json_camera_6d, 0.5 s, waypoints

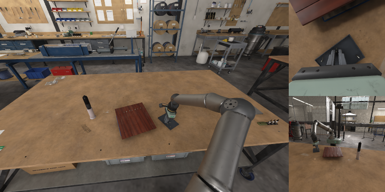R 173 198 871, -21 79 57, -5 -59 80, 10. Base. Camera 1455, 0 -80 -60
{"arm": {"position": [0.173, 0.198, 0.871], "rotation": [-0.977, -0.136, -0.161, -0.050, -0.593, 0.803], "gripper": 0.010}, "base": [0.000, 0.000, 0.000]}

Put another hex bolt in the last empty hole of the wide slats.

{"arm": {"position": [0.173, 0.190, 0.865], "rotation": [-0.977, -0.137, -0.161, -0.050, -0.593, 0.804], "gripper": 0.000}, "base": [0.000, 0.000, 0.000]}
